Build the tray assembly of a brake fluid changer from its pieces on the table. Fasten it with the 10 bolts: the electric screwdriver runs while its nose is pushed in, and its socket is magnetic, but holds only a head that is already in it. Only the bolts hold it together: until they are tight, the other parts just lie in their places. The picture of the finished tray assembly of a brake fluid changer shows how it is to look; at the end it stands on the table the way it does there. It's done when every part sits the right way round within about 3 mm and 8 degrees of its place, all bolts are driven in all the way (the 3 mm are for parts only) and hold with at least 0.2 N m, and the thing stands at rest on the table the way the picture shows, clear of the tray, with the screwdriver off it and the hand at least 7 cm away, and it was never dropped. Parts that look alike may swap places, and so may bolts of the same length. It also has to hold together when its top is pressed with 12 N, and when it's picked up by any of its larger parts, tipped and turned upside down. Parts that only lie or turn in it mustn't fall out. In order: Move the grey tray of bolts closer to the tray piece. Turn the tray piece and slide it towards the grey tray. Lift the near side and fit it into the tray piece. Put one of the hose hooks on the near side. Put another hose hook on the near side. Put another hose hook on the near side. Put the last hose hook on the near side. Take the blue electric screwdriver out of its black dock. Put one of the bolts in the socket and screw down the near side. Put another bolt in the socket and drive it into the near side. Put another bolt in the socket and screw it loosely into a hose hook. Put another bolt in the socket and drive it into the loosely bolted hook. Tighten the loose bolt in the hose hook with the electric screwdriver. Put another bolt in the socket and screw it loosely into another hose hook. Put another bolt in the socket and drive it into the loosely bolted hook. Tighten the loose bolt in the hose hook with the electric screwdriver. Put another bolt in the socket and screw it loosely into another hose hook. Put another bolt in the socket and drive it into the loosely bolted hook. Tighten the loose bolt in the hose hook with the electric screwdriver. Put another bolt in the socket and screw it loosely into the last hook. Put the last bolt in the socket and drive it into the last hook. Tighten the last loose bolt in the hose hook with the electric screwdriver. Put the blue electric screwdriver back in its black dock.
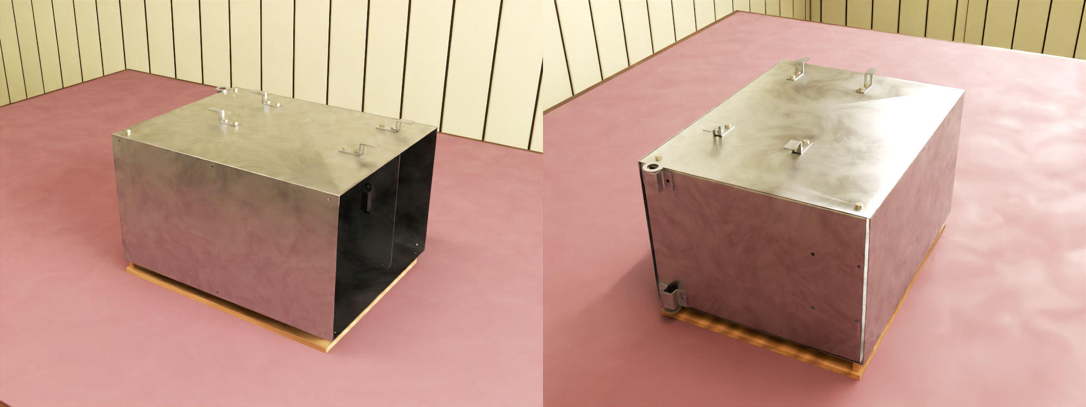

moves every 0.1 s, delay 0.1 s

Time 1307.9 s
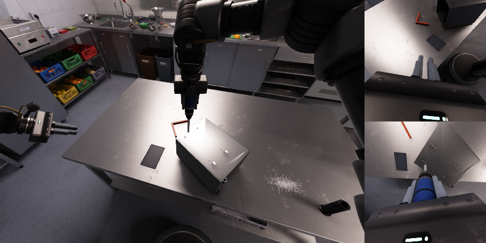C548 R506594355501600501600499500037e557511319 L386617345565567536533519407012e342554256

R530499499500506501500 L529499523500506501500 B500500451
R535500499500506501500 L534498525500506501500 B500500441
R533499497500506500500e527496497 L533498522500506501500 B500500433
R525498495500505500500 L524499516500504500500 B500500428
R516497494500504500500 L516499510500503500500 B500500426
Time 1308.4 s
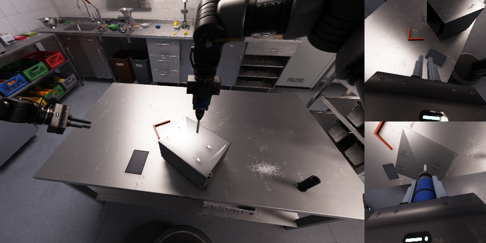C548 R520594353500600501600500490037e573510316 L399617355568567529523519404012e348553276

R508497496 L507499504 B500500430
R499498498500500499500 L500499499 B500500437
R491498500500498499500 L491500493500499500500 B500500446
R483498501500497500500 L483500488500497500500 B500500458
R476498502500495500500 L476500482500495500500 B500500472
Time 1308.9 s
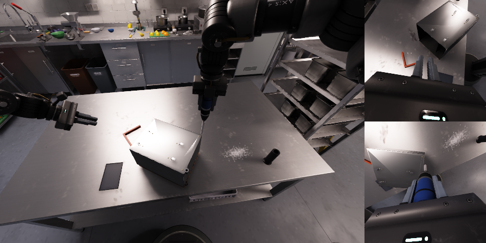C548 R522594353501600501599499489037e571510318 L401617357568567528521518404012e347553274

R470498502500494500500 L470500477501494499500 B500500488
R467498502500493500500 L468500474501494499500
R470498501501494500500 L471500477500494500500
R481498500501496500500 L482500485500496500500
R493499500 L493499493
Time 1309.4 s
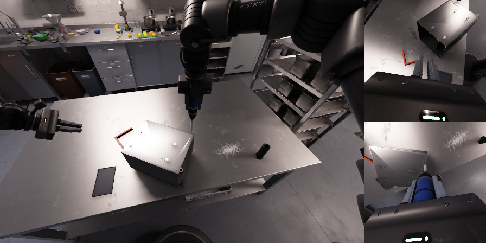C548 R508593355501600501600499499037e558511319 L388617346565567536532519407012e343554257

R500499501 L500499497
hold
hold
hold
hold
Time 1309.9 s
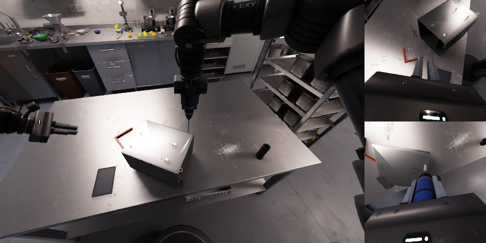C548 R506593355500600501600500500037e557511319 L386617345565567536532519407012e341555256

hold
hold
hold
hold
hold
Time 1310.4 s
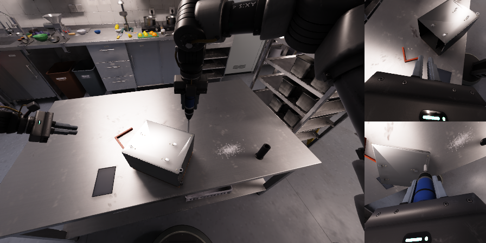C548 R506593355500600501600500500037e557511319 L386617345565567536532519407012e341555256

hold
hold
hold
hold
hold
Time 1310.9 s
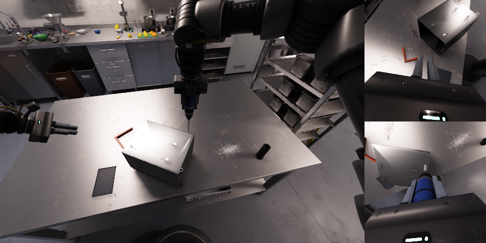C548 R506593355500600501600500500037e557511319 L386617345565567536532519407012e342555256

hold
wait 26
R501499499
R505499499
R512500499e510494498
R522502499e518492497
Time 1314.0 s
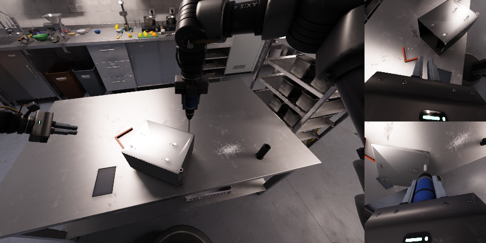C548 R508594354500600501600500500037e559510319 L386617345565567536532519407012e342555256

R532504499
R540505498
R545505498
R547506498
R547506498e540500494
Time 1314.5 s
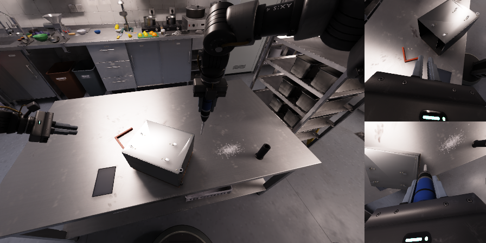C548 R528597354500600501600500500037e576510318 L386617345565567536532519407012e341555256

R547507498
R547507498
R548508498
R548508498
R548508498
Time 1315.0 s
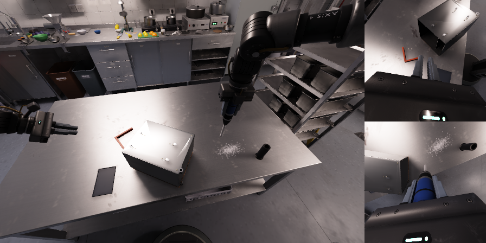C548 R552602353500600501600500500037e596512314 L386617345565567536532519407012e341555256

R548508499
R547508499
R547508498
R548509498
R547510498
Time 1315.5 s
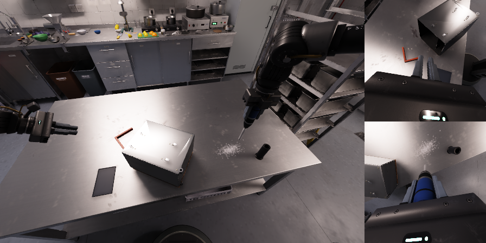C548 R573606353500600501600500500037e610516309 L386617345565567536532519407012e341555256

R547511498
R546511499
R546511498
R545512498
R543514498
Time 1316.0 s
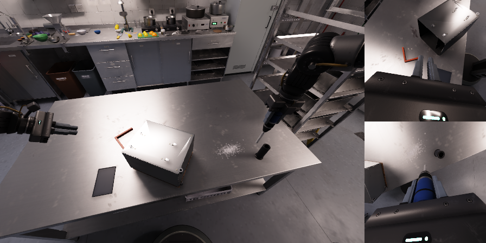C548 R597613352500600501600500500037e624521301 L386617345565567536532519407012e341555256

R540515498e518518490
R533515498
R526514499
R518511500
R511508499
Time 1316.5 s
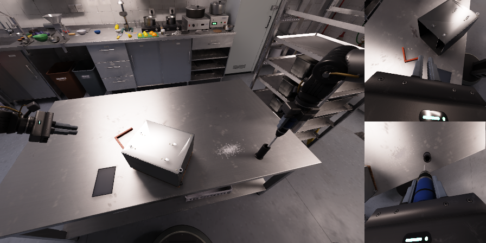C548 R614621351500600501600500500037e632529296 L386617345565567536532519407012e341555256

R506504499
R503501500
hold
R500499500
hold
hold
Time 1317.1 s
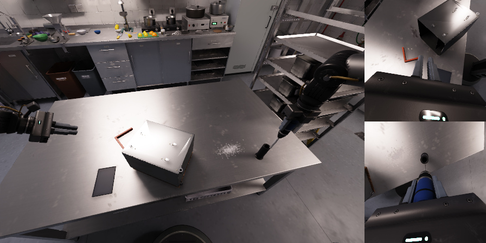C548 R617623351500600501600500500037e633531296 L386617345565567536532519407012e341555256

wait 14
R500500502
R500502506
R500508509e495510509
R500514512
R501521510e496520510
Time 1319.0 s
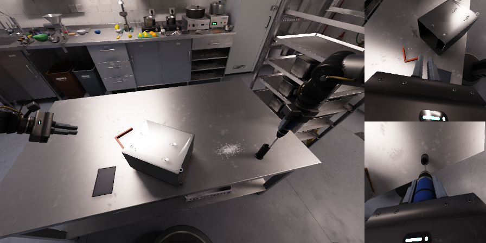C548 R617626354500600501600500500037e631534299 L386617345565567536532519407012e341555256

R500525506
R500529501e501526505
R501529500
R501529499
R500528500
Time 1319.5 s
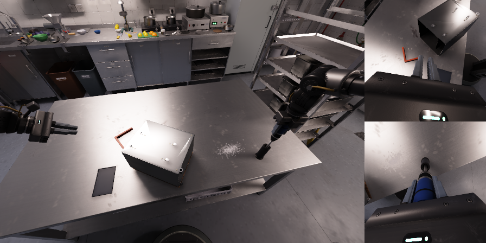C548 R617640356500600501600500500037e631546302 L386617345565567536532519407012e341555256

R499524500
R499520500
R500515499
R500511499
R500506500
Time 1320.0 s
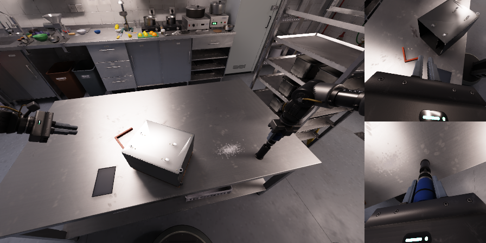C548 R617651356500600501600500500037e630551303 L386617345565567536532519407012e341555256

R500503500
R500501500
hold
hold
hold
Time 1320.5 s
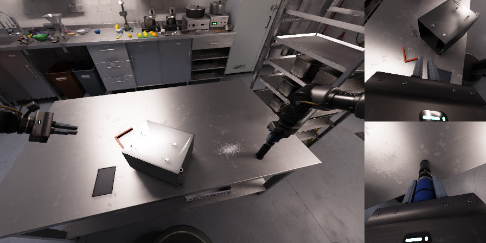C548 R617653357500600501600500500037e629553304 L386617345565567536532519407012e341555256

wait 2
R499499499
hold
R500501499
R500502500
R500503500
R500502499
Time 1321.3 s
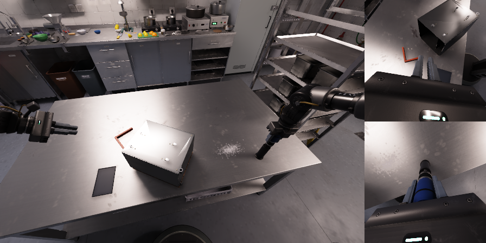C548 R617654357500600501600500500037e629553304 L386617345565567536532519407012e341555256

hold
hold
hold
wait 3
R500501498499500500527
hold
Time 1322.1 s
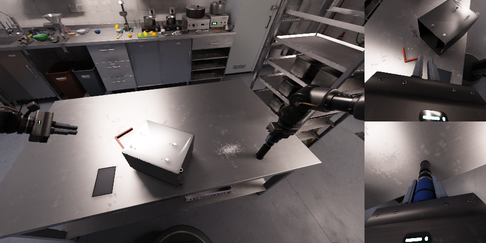C548 R617655357500600501600500500037e629554304 L386617345565567536532519407012e341555256

hold
hold
R500500500
hold
hold
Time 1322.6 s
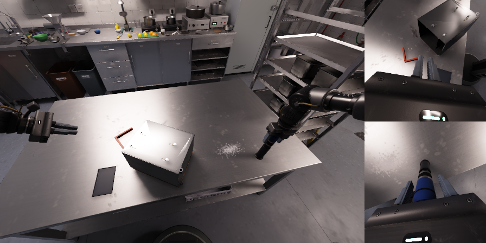C548 R617655356500600501600500500064e629554304 L386617345565567536532519407012e341555256

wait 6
R500499500
R500498500
R500492500
R500484500
R500473500
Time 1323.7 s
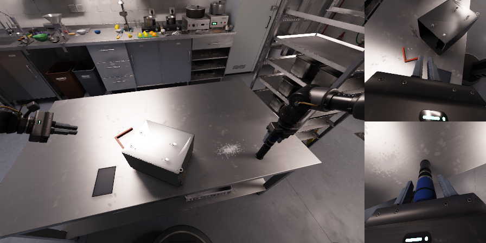C548 R617653356500600501600500500064e629552304 L386617345565567536532519407012e341555256

R500463500
R500456499
R499453499
R499456499
R500463500e500477496
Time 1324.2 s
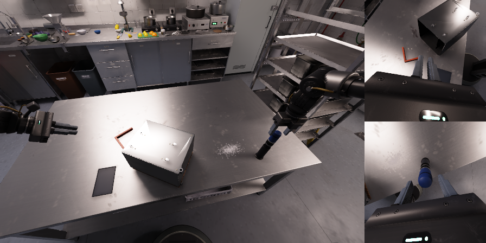C548 R617635356500600501600500500064e632543301 L386617345565567536532519407012e341555256

R500472500
R500481500
R500491500
R500496500
hold
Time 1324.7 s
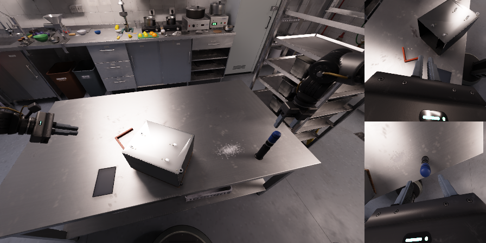C548 R617624356500600501600500500064e632536299 L386618345565567536532519407012e342555257

hold
hold
hold
hold
hold
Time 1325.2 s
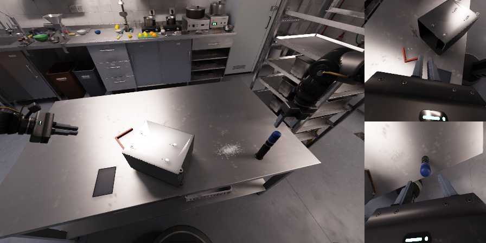C548 R617623356500600501600500500064e632536299 L386618345565567536532519407012e341555256

hold
hold
hold
hold
hold
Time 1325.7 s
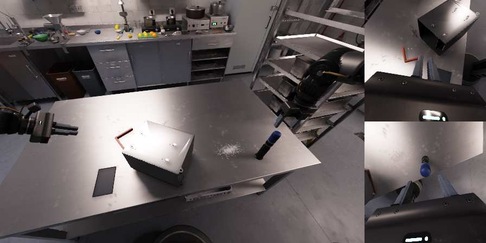C548 R617623356500600501600500500064e632536299 L386618345565567536532519407012e341555256

done
